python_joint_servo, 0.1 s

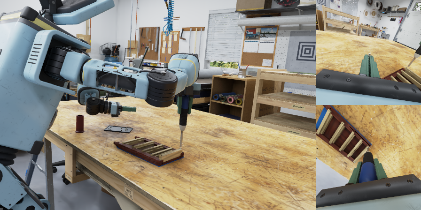R joints 96 57 -58 93 -100 106 -29, 526 -387 215, 0 0 -100, 87 -49 0, 32. L joints 105 17 -121 111 -28 -73 -62, 524 -42 153, 87 -49 -7, -49 -87 2, 2. Torso joints 419. Base. Camera -310 -1119 447, 67 72 -19, 74 -67 6
right.servo_j([1.682, 0.992, -1.006, 1.616, -1.744, 1.857, -0.509])
right.gripper.move(0.032)
left.servo_j([1.832, 0.305, -2.120, 1.945, -0.495, -1.277, -1.079])
left.gripper.move(0.002)
torso.move(0.419)
base.move(0.000, 0.000, 0.000)

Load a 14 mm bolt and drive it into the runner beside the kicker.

right.servo_j([1.679, 0.982, -1.010, 1.611, -1.749, 1.853, -0.506])
right.gripper.move(0.000)
left.gripper.move(0.003)
